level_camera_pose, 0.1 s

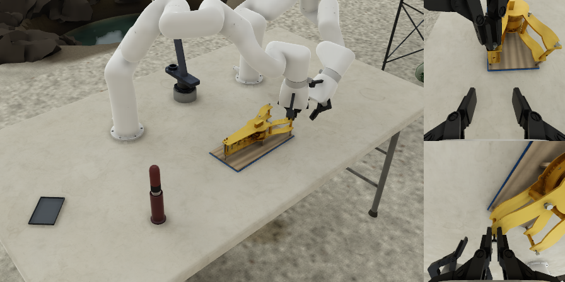R 311 909 1382, 6 98 18, -96 1 28, 8. L 383 947 1455, -55 68 -48, -65 1 76, 60. Camera 1020, 1 60 80, 100 -2 0
R578727596506598518404501528008 L596737614445568452435501576060

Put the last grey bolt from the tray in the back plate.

R578727596506598518404501528023
